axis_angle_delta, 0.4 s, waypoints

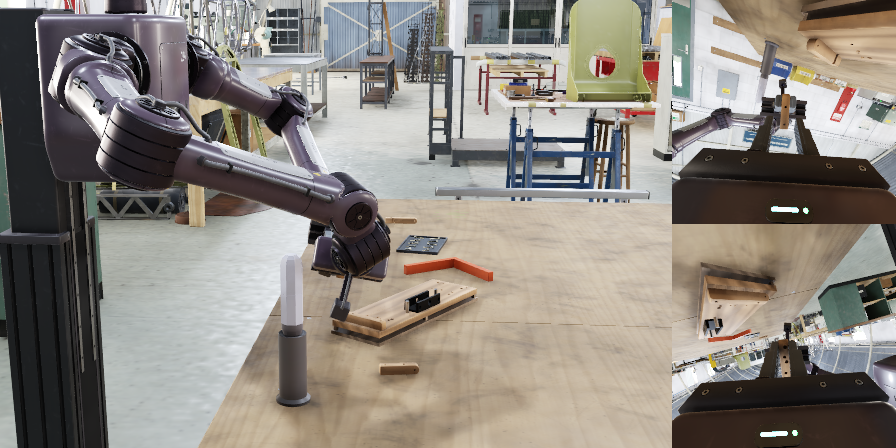R 430 -107 880, -21 88 -42, -97 -14 20, 13. L 426 -54 900, 13 -99 -5, 97 14 -20, 30. Base. Camera 558 -1449 1265, -10 97 -22, 99 10 0

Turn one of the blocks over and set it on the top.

right position: 0.0 0.0 0.0; gripper: 0.0
left position: 0.3 -2.1 0.0; rotation: 0.90 -0.32 -0.30 0.3
base: 0.0 0.0 0.0
